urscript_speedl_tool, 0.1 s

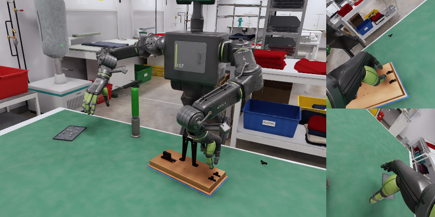R -287 426 1114, 0 100 0, -46 0 -89, 96, tips 15 -12 123, 21 106 124, 4 106 125, -13 107 122, -28 104 102. L 181 493 766, 11 99 -9, -59 -1 -81, 9, tips 15 -30 124, 15 -64 125, 6 -44 74, -10 -40 66, -21 -39 59. Base. Camera 562, 0 36 93, 100 -1 0

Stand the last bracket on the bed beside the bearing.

speedl(in_tool([0.000, 0.000, 0.000, 0.00, 0.00, 0.00]), a=5) # right
rq_move(0) # right
set_thumb([0.000, 0.000, 0.000]) # right
set_index([0.000, 0.000, 0.000]) # right
set_middle([0.000, 0.000, 0.000]) # right
set_ring([0.000, 0.000, 0.000]) # right
set_little([0.000, 0.000, 0.000]) # right
speedl(in_tool([0.022, 0.004, -0.143, 0.00, 0.00, 0.00]), a=5) # left
rq_move(230) # left
set_thumb([0.000, 0.000, 0.000]) # left
set_index([0.000, 0.000, 0.000]) # left
set_middle([0.000, 0.000, 0.000]) # left
set_ring([0.000, 0.000, 0.000]) # left
set_little([0.000, 0.000, 0.000]) # left
set_base([0.000, 0.000, 0.00])
